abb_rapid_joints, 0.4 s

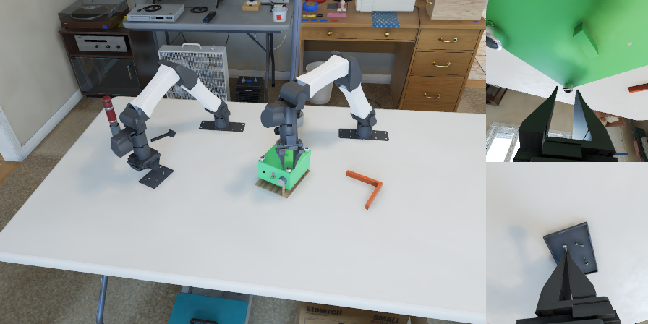R joints -28 36 78 66 89 0, 394 -476 28, 0 1 -100, 48 88 1, 1. L joints 41 33 63 65 114 51, 437 23 119, 49 11 -87, -24 97 -1, 32. Camera 1448 96 979, -75 -17 -64, -18 98 -5
T_ROB_R: MoveAbsJ [-28.0,36.0,78.2,66.1,89.3,0.5], vmax, fine, tool0;
T_ROB_R: g_MoveTo 1.5;
T_ROB_L: MoveAbsJ [40.9,33.2,63.0,65.1,113.9,51.0], vmax, fine, tool0;
T_ROB_L: g_MoveTo 32.2;

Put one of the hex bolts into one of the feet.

T_ROB_R: MoveAbsJ [-23.9,27.1,80.6,69.7,81.3,10.5], vmax, fine, tool0;
T_ROB_R: g_MoveTo 0.0;
T_ROB_L: MoveAbsJ [40.9,33.4,59.0,68.1,113.4,49.6], vmax, fine, tool0;
T_ROB_L: g_MoveTo 20.2;
